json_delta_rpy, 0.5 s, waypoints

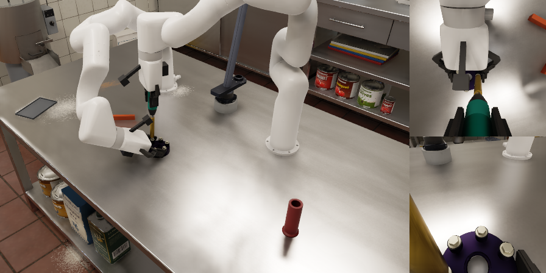R 404 14 23, -80 30 -52, 35 94 0, 83. L 389 -7 212, 4 -4 -100, -34 -94 2, 32. Camera 1080 887 861, -59 -55 -59, -68 73 0

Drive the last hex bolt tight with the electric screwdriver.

{"right": {"position": {"x": -0.2, "y": 0.2, "z": 0.2}, "grip": 0.89}, "left": {"position": {"x": 1.1, "y": 0.6, "z": -6.5}, "grip": 0.00}}
